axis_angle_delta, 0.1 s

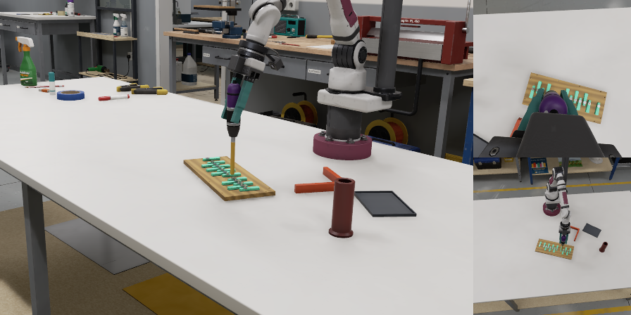R 473 38 935, 34 -6 -94, -17 -99 1, 32. Camera 1346 1030 1213, -64 -71 -27, -75 66 2

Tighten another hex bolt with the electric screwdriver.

position: -0.2 0.5 0.0; gripper: 2.6
